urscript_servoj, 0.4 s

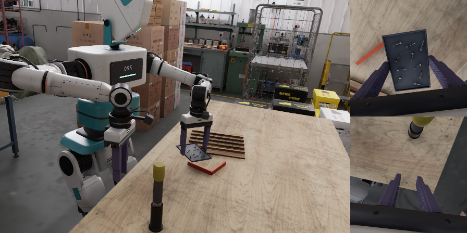R joints 120 64 -122 110 -80 81 22, 421 -331 177, 0 0 -100, 34 -94 0, 38. L joints 74 24 -77 95 76 -98 37, 458 85 111, 0 1 -100, -52 -85 -1, 96. Torso joints 349. Base. Camera 982 -924 678, -50 80 -35, 83 55 7
servoj([2.0906, 1.1190, -2.1339, 1.9224, -1.3946, 1.4175, 0.3779]) # right
rq_move(180) # right
servoj([1.2883, 0.4257, -1.3440, 1.6625, 1.3217, -1.7094, 0.6443]) # left
rq_move(64) # left
set_torso([0.349])
set_base([0.000, 0.000, 0.0000])

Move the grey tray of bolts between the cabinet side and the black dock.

servoj([2.0903, 1.1210, -2.1343, 1.9245, -1.3955, 1.4164, 0.3783]) # right
servoj([1.2846, 0.2420, -1.3519, 1.4735, 1.2691, -1.6916, 0.9311]) # left
rq_move(97) # left
set_base([0.000, 0.000, 0.0001])
